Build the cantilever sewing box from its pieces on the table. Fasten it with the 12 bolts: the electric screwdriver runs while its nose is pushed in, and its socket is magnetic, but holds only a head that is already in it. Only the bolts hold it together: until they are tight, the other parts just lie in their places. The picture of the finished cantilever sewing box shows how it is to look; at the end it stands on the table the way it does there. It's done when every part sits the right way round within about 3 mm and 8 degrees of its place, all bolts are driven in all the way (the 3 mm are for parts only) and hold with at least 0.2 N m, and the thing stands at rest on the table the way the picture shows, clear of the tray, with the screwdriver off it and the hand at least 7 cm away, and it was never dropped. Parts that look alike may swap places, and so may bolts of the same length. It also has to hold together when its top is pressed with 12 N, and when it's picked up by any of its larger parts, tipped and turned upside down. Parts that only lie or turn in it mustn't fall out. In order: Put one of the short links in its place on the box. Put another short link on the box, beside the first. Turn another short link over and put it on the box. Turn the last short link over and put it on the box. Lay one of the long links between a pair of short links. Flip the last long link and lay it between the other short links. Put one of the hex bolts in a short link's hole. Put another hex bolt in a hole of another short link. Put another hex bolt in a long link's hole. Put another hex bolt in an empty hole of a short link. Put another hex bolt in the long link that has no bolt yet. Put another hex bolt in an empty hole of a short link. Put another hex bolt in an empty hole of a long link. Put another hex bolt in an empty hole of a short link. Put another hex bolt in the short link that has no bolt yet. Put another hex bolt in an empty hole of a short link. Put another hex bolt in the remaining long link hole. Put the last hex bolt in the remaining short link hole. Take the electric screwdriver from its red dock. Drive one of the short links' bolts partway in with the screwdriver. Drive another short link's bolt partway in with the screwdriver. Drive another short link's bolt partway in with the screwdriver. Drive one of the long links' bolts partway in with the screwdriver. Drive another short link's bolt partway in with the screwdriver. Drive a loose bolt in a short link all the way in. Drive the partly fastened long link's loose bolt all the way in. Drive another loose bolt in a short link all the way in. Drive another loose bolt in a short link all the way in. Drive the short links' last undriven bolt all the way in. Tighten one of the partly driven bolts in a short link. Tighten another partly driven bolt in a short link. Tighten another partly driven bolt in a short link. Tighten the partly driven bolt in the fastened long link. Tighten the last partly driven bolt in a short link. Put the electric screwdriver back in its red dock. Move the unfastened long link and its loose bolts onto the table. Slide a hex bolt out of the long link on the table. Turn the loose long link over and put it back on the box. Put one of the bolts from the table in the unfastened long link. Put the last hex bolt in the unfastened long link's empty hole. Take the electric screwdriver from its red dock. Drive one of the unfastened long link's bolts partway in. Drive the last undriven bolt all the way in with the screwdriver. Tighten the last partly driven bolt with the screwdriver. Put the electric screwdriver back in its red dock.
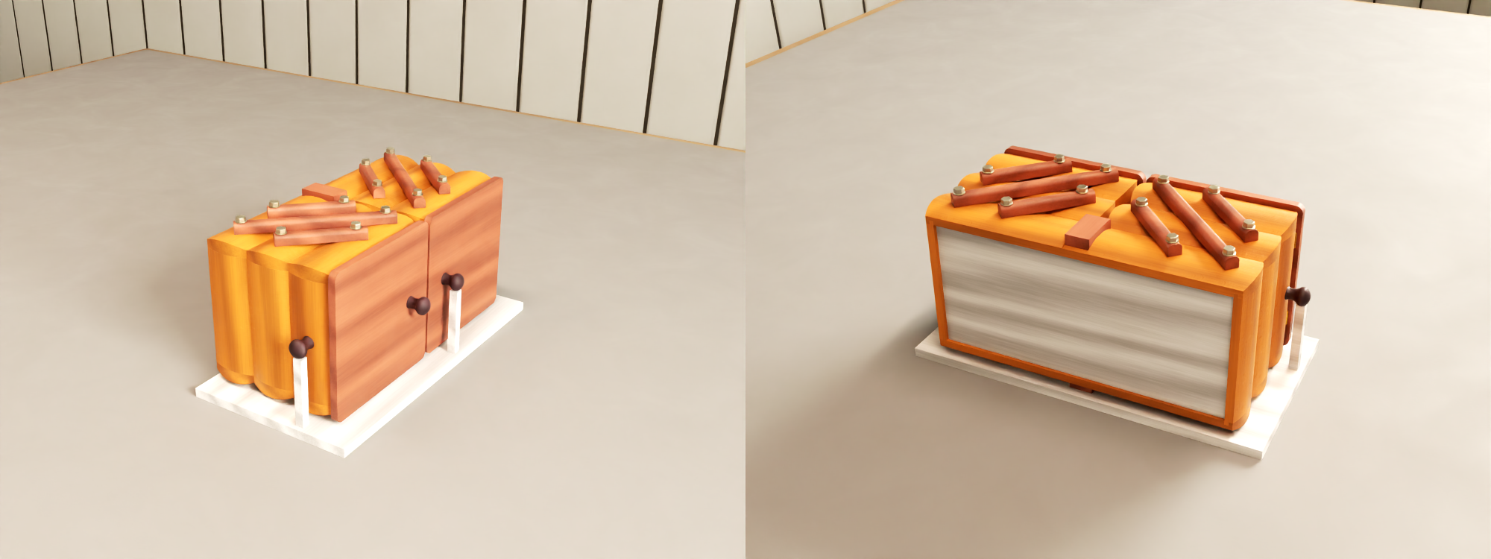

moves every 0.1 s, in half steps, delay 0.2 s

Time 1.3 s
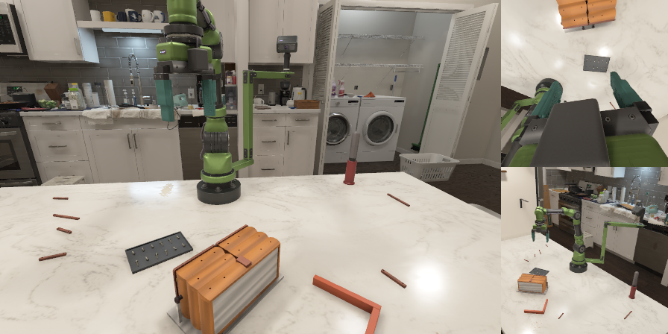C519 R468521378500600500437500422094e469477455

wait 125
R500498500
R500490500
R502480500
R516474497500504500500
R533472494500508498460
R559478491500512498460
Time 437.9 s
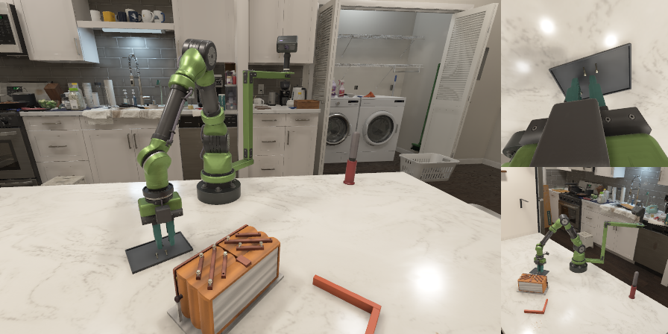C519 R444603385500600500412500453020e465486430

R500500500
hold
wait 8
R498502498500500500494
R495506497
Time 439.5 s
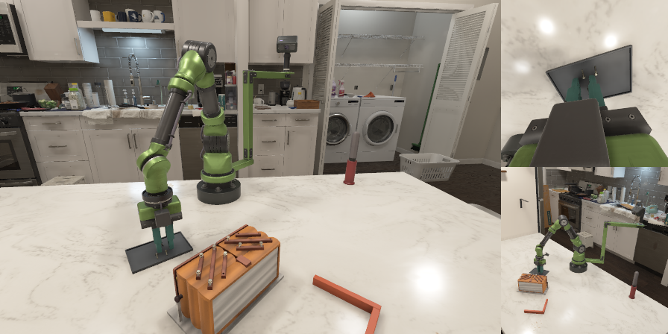C519 R444606385500600500412500453014e465487428

R500504500
hold
R500502500500500500486
hold
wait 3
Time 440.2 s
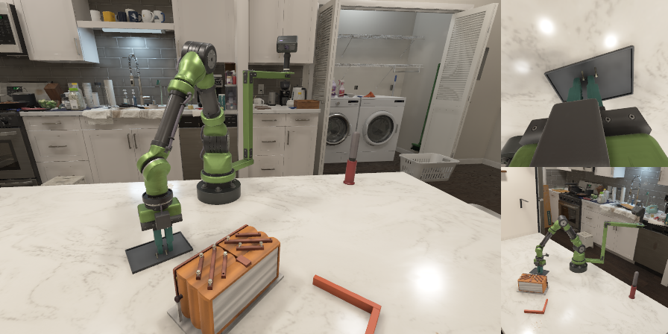C519 R443607385500600500412500453014e466488427

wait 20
R500500500
R500492500
R502480500500498500500
R502464500505494503500
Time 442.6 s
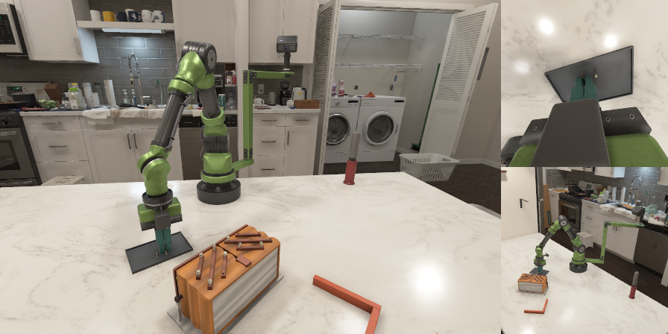C519 R443607385500600500412500453006e466487427

R506448499511490506500
R518428488519482513500
R533412480526472520500
R542412474531466525500
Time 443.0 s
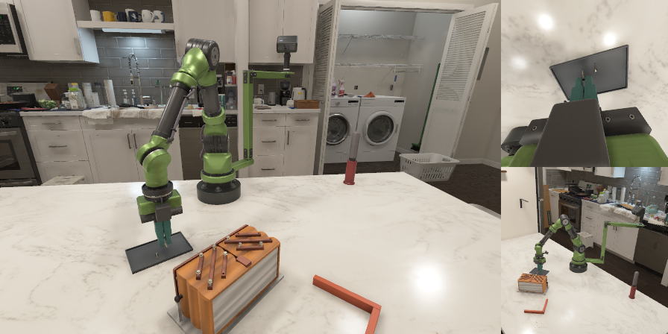C519 R445597384496600505415500447006e470484432

R549422470534464530500
R557434469533462535500
R565444466531462535500
R566456463527462538500
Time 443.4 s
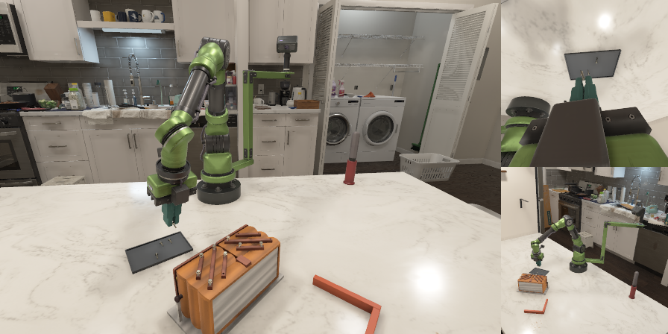C519 R453581379477595522429499430006e477485432

R566464463524462540500e577544467
R566472463522460543500
R566478463520460543500
R564484464515462546500
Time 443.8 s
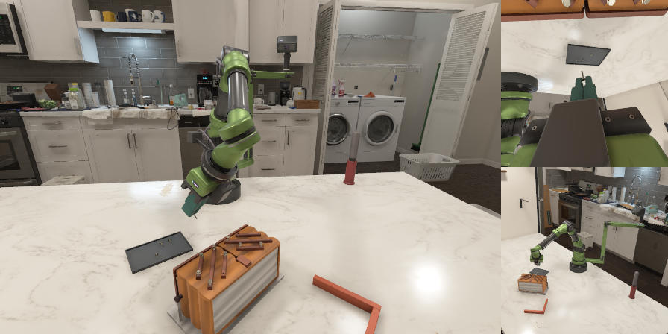C519 R468569370440575528455498411006e495495424

R562490462511462547500
R561496464508460545500
R557500469504462546500
R546508475502466542500
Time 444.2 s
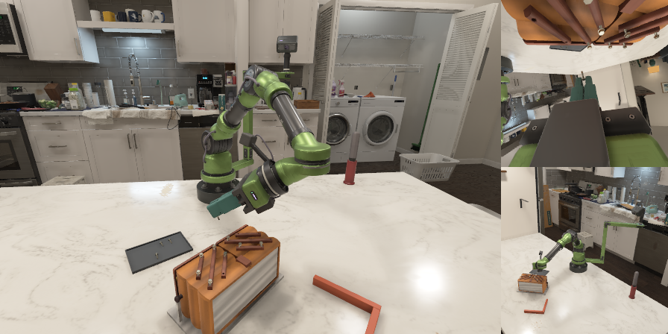C519 R482566362413547513484497401006e512508422

R533514482500470535500
R520516488498478525500
R509516494499486514500
R504514499499494506500
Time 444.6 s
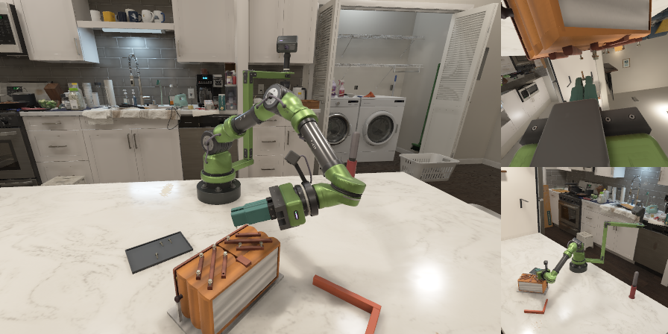C519 R492567357403520490509497400006e522517425

R502510500
R500506500
R498502500500500500500
hold
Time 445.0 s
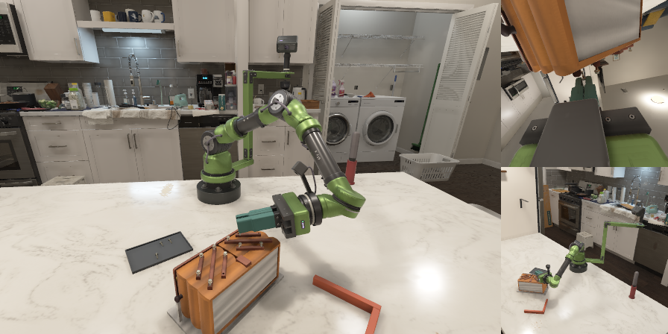C519 R492570357402515486514497401006e523519425

hold
hold
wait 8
R501500504
R498502513
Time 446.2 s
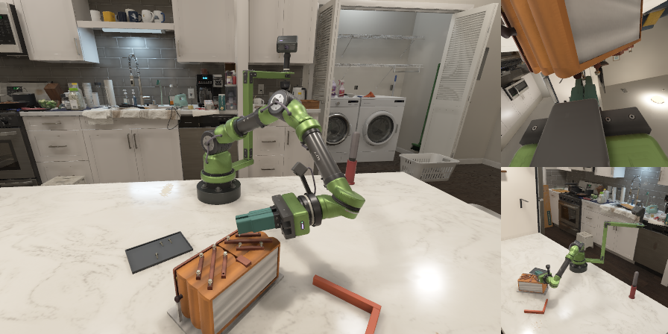C519 R492570357402515486514497401006e523519425

R498506523
R497508527
R496508523
R499508514
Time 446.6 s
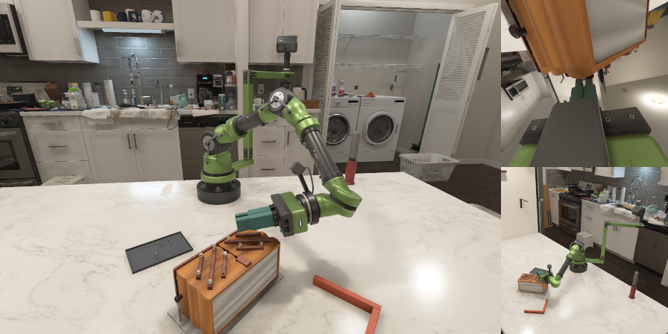C519 R492571361402515486514497401006e523516427

R499508506
R500508502
R500508500
R500504500
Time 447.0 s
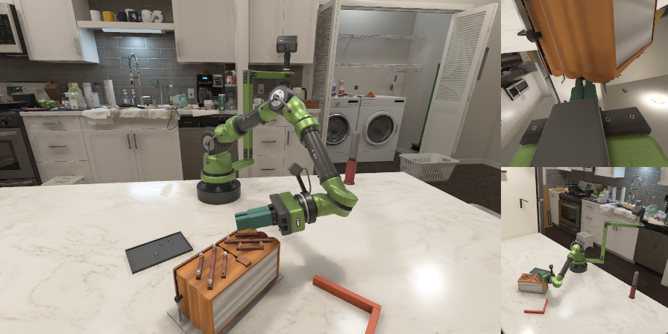C519 R491573363402515486514497401006e523516428

R498500500
R498500500
R498500498
R500500498
